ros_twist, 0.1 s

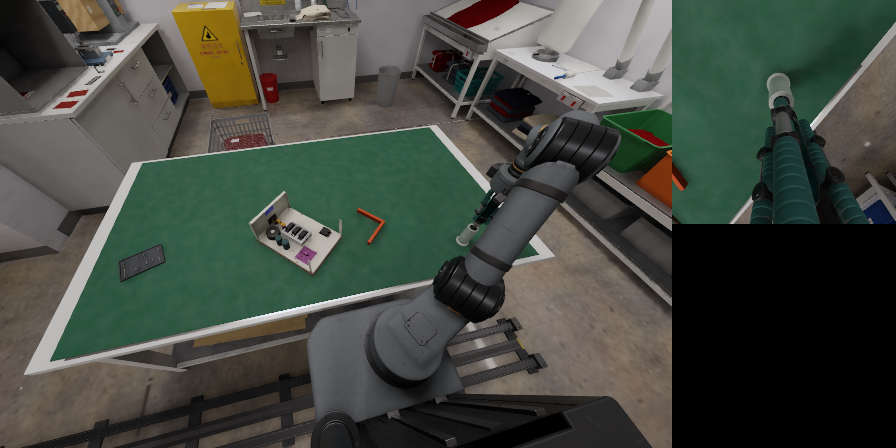R 377 -456 159, 0 0 -100, -25 -97 0, 30. Base. Camera 13 152 772, 58 -13 -80, -22 -98 0

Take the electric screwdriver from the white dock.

twist: {linear: {x: -0.002, y: 0.001, z: 0.146}, angular: {x: 0.00, y: 0.00, z: 0.00}}
gripper: {position: 0.000}
cmd_vel: {linear: {x: 0.000, y: 0.000}, angular: {z: 0.00}}
